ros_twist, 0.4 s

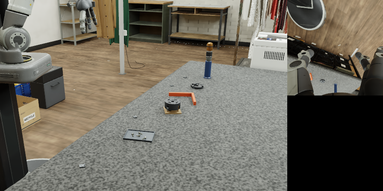R 250 493 1071, 4 0 -100, -4 100 0, 135, tips 0 -81 176, 30 123 158, 0 77 178, -30 123 158. Base. Camera 798 -1292 1339, -10 93 -36, 99 11 0

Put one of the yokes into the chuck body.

twist: {linear: {x: 0.201, y: -0.042, z: -0.096}, angular: {x: 0.06, y: -0.22, z: 0.24}}
gripper: {position: 0.107}
thumb: {thumb_x: 0.000, thumb_y: 0.023, thumb_z: 0.002}
index: {index_x: 0.000, index_y: 0.000, index_z: 0.000}
middle: {middle_x: 0.000, middle_y: -0.041, middle_z: 0.001}
ring: {ring_x: 0.000, ring_y: 0.000, ring_z: 0.000}
cmd_vel: {linear: {x: 0.000, y: 0.000}, angular: {z: 0.000}}
